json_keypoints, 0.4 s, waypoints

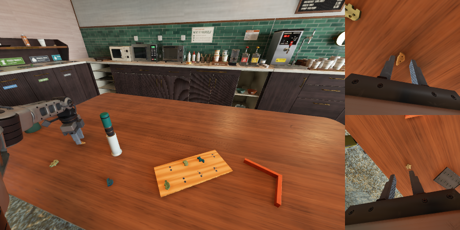R 369 -330 181, 1 0 -100, 99 -17 0, 33. L 347 698 26, 0 1 -100, 72 69 1, 37. Base. Head 26 30. Camera 121 39 464, 78 37 -51, 43 -90 0
{"right": {"points": [368.7, -330.1, 301.2, 343.4, -325.5, 181.1, 395.2, -334.5, 181.3]}, "left": {"points": [347.5, 696.5, 145.9, 368.1, 717.3, 26.1, 326.9, 677.9, 25.7]}, "base": [0.0, 0.0, 0.000], "head": [0.447, 0.532]}

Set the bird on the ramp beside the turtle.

{"right": {"points": [368.7, -330.2, 301.1, 343.4, -325.6, 181.0, 395.2, -334.6, 181.3]}, "left": {"points": [344.8, 694.2, 145.9, 365.4, 713.7, 25.8, 324.1, 674.4, 25.9]}, "head": [0.445, 0.532]}
